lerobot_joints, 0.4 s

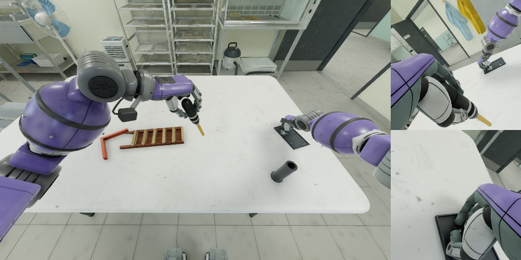R joints 85 50 -85 50 57 -30 46, 620 -473 759, 4 -1 -100, 92 -40 4, 4, tips 17 33 106, 18 60 108, 6 44 74, -10 40 66. L joints 70 38 -35 127 66 -68 3, 458 14 1049, 20 -32 -93, -45 81 -38, 22, tips 15 -25 125, 24 -62 125, 6 -61 126, -10 -43 56. Torso joints 431. Base. Head 0 50. Camera 163 0 1309, 64 0 -77, 0 -100 0
{"right_j1.pos": 85.2, "right_j2.pos": 50.2, "right_j3.pos": -85.4, "right_j4.pos": 50.2, "right_j5.pos": 56.7, "right_j6.pos": -29.6, "right_j7.pos": 45.9, "right_grip.pos": 4, "right_thumb_x.pos": 17.3, "right_thumb_y.pos": 32.9, "right_thumb_z.pos": 106.1, "right_index_x.pos": 18.2, "right_index_y.pos": 60.3, "right_index_z.pos": 107.6, "right_middle_x.pos": 6.1, "right_middle_y.pos": 43.6, "right_middle_z.pos": 74.2, "right_ring_x.pos": -9.7, "right_ring_y.pos": 39.9, "right_ring_z.pos": 66.2, "left_j1.pos": 70.0, "left_j2.pos": 37.6, "left_j3.pos": -34.5, "left_j4.pos": 126.6, "left_j5.pos": 66.4, "left_j6.pos": -67.7, "left_j7.pos": 3.1, "left_grip.pos": 23, "left_thumb_x.pos": 15.1, "left_thumb_y.pos": -24.7, "left_thumb_z.pos": 124.6, "left_index_x.pos": 23.8, "left_index_y.pos": -62.2, "left_index_z.pos": 125.1, "left_middle_x.pos": 5.9, "left_middle_y.pos": -61.4, "left_middle_z.pos": 125.6, "left_ring_x.pos": -9.8, "left_ring_y.pos": -43.1, "left_ring_z.pos": 55.6, "t1.pos": 430.6, "forward.pos": 0.0, "left.pos": 0.0, "turn_left.pos": 0.0, "pan.pos": 0.0, "tilt.pos": 50.0}

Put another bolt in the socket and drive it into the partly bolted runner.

{"right_j1.pos": 85.1, "right_j2.pos": 49.8, "right_j3.pos": -85.5, "right_j4.pos": 49.5, "right_j5.pos": 57.3, "right_j6.pos": -29.5, "right_j7.pos": 45.2, "right_grip.pos": 5, "right_thumb_x.pos": 17.4, "right_thumb_y.pos": 32.8, "right_thumb_z.pos": 106.3, "right_index_x.pos": 17.1, "right_index_y.pos": 62.2, "right_index_z.pos": 108.4, "right_middle_x.pos": 6.0, "right_middle_y.pos": 43.8, "right_middle_z.pos": 74.5, "right_ring_x.pos": -9.8, "right_ring_y.pos": 39.9, "right_ring_z.pos": 66.3, "left_j1.pos": 69.6, "left_j2.pos": 36.7, "left_j3.pos": -34.6, "left_j4.pos": 127.5, "left_j5.pos": 65.6, "left_j6.pos": -66.9, "left_j7.pos": 4.1, "left_grip.pos": 7, "left_thumb_x.pos": 16.3, "left_thumb_y.pos": -46.6, "left_thumb_z.pos": 118.5, "left_index_x.pos": 21.6, "left_index_y.pos": -52.2, "left_index_z.pos": 122.1, "left_middle_x.pos": 5.5, "left_middle_y.pos": -49.6, "left_middle_z.pos": 120.3, "left_ring_x.pos": -9.8, "left_ring_y.pos": -43.1, "left_ring_z.pos": 55.7, "t1.pos": 430.6, "forward.pos": 0.0, "left.pos": 0.0, "turn_left.pos": 0.0, "pan.pos": 0.0, "tilt.pos": 50.0}
